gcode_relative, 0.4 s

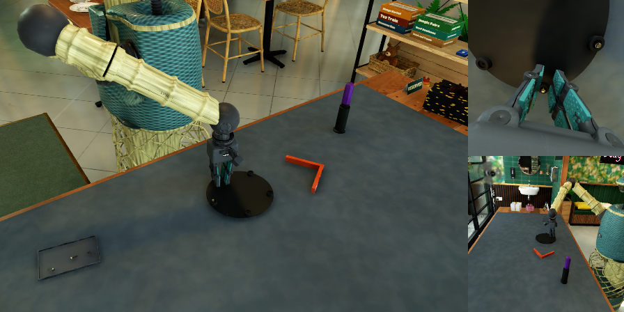R 648 -115 38, -10 2 -100, -23 -97 0, 20. Camera 1401 -633 830, -63 48 -61, 58 81 3

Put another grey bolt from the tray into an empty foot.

G91 G1 X1.2 Y1.5 Z9.0 A0.0 B0.0 C0.0 S19.9
